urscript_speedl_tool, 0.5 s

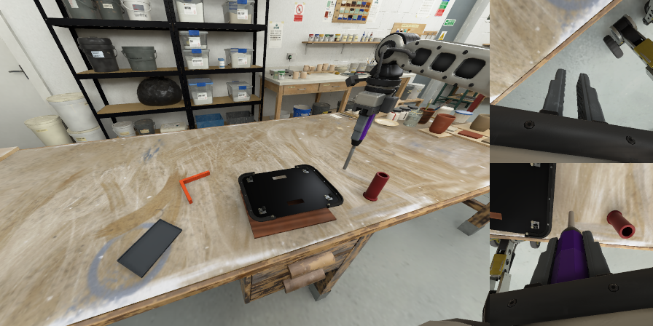R 340 216 457, -1 100 0, 82 1 58, 29. L -382 251 80, 0 100 0, 82 0 -57, 16. Base. Head -20 35. Camera 483, 0 57 82, 100 0 0

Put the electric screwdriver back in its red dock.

speedl(in_tool([-0.117, 0.168, 0.002, 0.00, 0.00, 0.00]), a=5) # right
rq_move(254) # right
speedl(in_tool([0.000, 0.000, 0.000, 0.00, 0.00, 0.00]), a=5) # left
rq_move(219) # left
set_base([0.000, 0.000, 0.000])
set_head([0.00, 0.00])
